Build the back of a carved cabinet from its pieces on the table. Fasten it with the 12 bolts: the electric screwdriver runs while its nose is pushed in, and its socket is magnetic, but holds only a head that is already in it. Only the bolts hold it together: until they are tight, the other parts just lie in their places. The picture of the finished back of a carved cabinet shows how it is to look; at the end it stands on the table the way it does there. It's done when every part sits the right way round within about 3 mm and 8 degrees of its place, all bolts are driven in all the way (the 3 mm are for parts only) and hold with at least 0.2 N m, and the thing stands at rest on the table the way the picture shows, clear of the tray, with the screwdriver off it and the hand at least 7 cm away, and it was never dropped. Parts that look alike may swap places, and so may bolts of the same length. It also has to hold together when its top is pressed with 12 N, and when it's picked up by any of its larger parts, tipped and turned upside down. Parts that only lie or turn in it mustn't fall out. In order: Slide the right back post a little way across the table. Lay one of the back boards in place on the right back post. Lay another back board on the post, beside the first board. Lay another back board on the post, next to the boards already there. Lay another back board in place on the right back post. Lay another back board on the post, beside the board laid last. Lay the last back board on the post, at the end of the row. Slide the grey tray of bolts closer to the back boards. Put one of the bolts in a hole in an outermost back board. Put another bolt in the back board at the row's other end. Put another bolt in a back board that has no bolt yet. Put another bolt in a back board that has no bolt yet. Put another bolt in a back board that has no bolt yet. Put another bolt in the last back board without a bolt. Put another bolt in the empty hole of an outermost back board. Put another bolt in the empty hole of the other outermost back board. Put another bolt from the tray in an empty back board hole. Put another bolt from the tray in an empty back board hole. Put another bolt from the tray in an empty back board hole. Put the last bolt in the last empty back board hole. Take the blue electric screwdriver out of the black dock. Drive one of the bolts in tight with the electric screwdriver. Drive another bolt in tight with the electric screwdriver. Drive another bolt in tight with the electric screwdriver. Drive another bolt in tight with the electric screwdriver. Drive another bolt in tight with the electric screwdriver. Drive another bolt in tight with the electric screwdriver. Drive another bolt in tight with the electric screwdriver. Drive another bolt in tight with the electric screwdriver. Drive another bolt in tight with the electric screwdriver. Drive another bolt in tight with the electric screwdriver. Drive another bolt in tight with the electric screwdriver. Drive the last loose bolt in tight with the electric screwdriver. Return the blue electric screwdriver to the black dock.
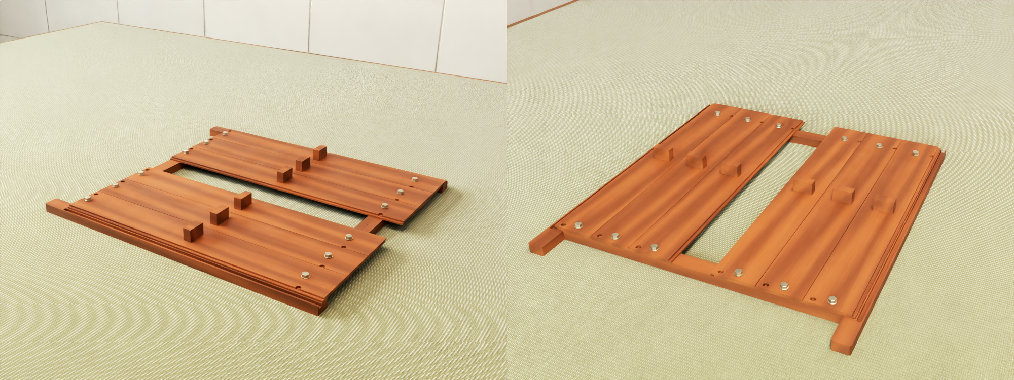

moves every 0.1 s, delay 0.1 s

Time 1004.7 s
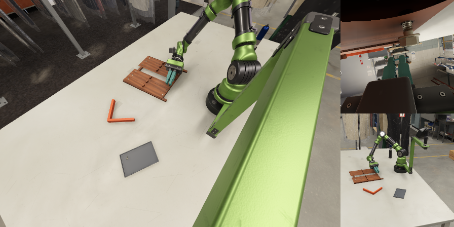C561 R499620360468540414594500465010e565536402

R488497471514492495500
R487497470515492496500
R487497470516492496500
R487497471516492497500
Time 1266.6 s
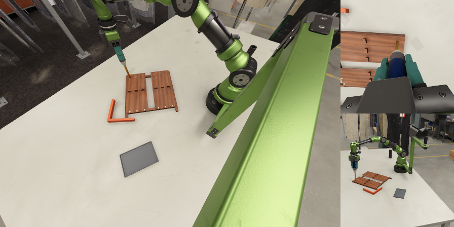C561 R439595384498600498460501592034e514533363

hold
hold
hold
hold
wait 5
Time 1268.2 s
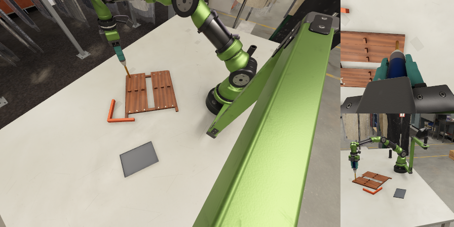C561 R439595384498600498460501592034e514533363

hold
hold
hold
hold
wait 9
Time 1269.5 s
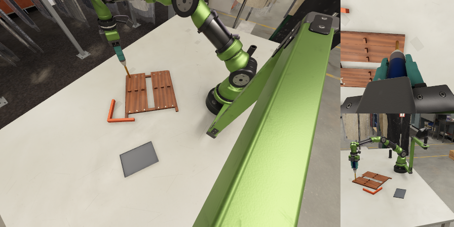C561 R439595384498600498460501592034e514533363

hold
hold
hold
hold
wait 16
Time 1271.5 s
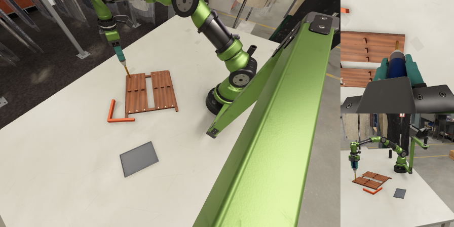C561 R439595384498600498460501592034e514533363

hold
hold
hold
hold
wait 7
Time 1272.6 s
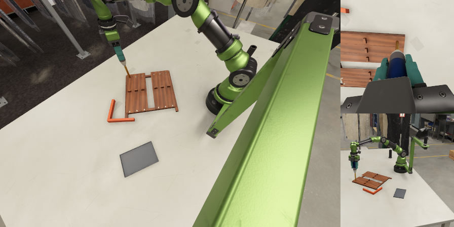C561 R439595384498600498460501592034e514533363

hold
hold
hold
hold
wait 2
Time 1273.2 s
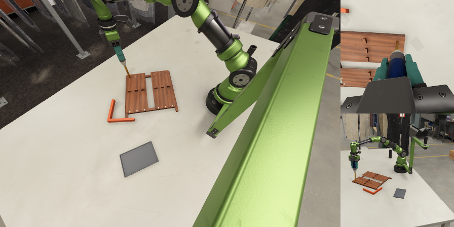C561 R439595384498600498460501592034e514533363

hold
hold
hold
hold
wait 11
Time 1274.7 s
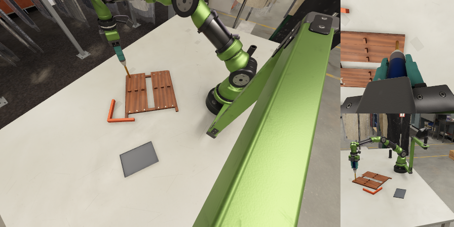C561 R439595384498600498460501592034e514533363

hold
R500502499
R501500501498500501500
R505499505495500504500
R509500510491500507500
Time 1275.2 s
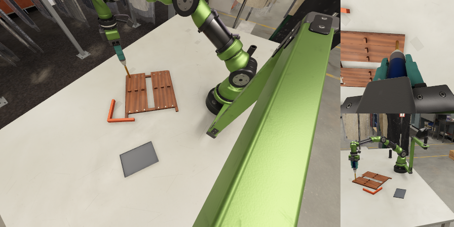C561 R439594384497600497460502592034e515533363

R512501513488500510500
R514502515487500511500
R514504515486500511500
R513505515487500511500
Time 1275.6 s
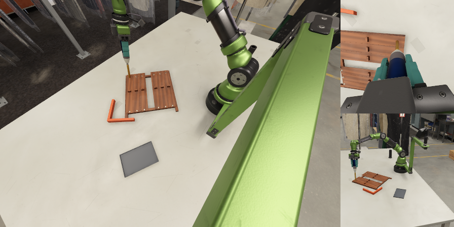C561 R444595390482596479459511590034e525527372

R512504513488500510500
R510502510491500508500
R506497506495500504500
R504492501499500500500
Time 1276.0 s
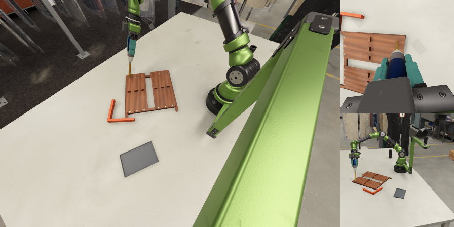C561 R449597395469588465457520588034e533527381

R504487497505500496500
R506485493510500492500
R506486489512500489500
R507487487513500488500
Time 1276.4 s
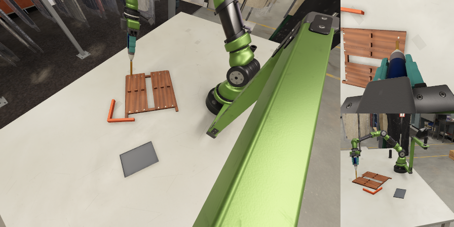C561 R451592393476593473458515590034e534524377

R507489487513500488500
R508491487513500489500
R514494491511500490500
R524496495509500493500
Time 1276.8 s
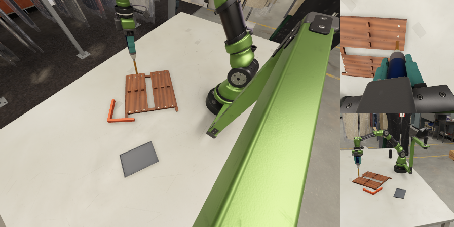C561 R454588387493599492460505591034e531520367

R537498500505500496500
R546499504
R550500507
R549501508
